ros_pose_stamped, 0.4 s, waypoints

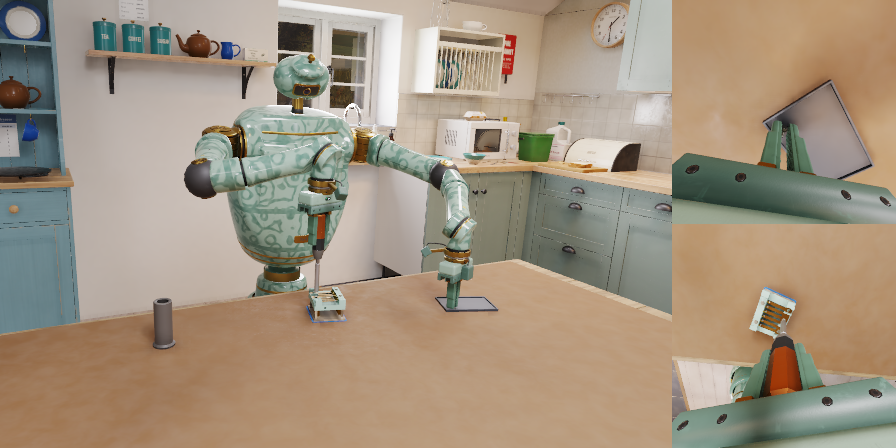R 471 -115 201, -3 -2 -100, 33 -94 1, 29. L 592 240 19, 0 0 -100, -37 93 0, 8. Base. Camera 1618 -724 549, -84 49 -23, 49 87 4
right_pose: {position: {x: 0.4714, y: -0.1147, z: 0.2014}, orientation: {x: 0.986, y: 0.167, z: -0.015, w: 0.008}}
right_gripper: {position: 0.0291}
left_pose: {position: {x: 0.5922, y: 0.2403, z: 0.0189}, orientation: {x: -0.189, y: 0.982, z: 0.000, w: 0.002}}
left_gripper: {position: 0.0084}
base: {forward: 0.0000, left: 0.0000, turn_left: 0.000}

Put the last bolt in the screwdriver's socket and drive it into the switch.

right_pose: {position: {x: 0.4718, y: -0.1150, z: 0.2019}, orientation: {x: 0.986, y: 0.166, z: -0.013, w: 0.004}}
right_gripper: {position: 0.0190}
left_pose: {position: {x: 0.5846, y: 0.2466, z: 0.0193}, orientation: {x: -0.189, y: 0.982, z: 0.001, w: -0.001}}
left_gripper: {position: 0.0059}
base: {forward: 0.0001, left: 0.0002, turn_left: 0.001}
